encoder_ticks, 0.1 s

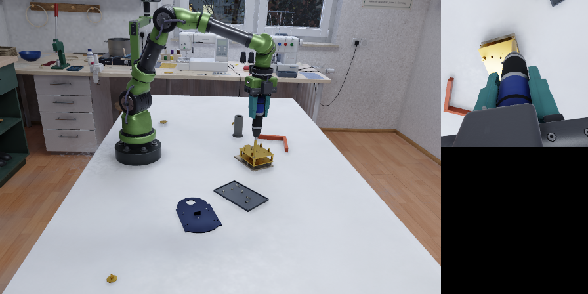R joints 30 21 22 88 -34 87 35, 421 -105 214, 0 -1 -100, -93 -38 1, 35. Camera 222 -1189 571, 7 91 -41, 100 -5 4
2395,2284,2295,3047,1664,3037,2446,35

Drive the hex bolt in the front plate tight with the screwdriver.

2397,2284,2296,3057,1673,3021,2450,0
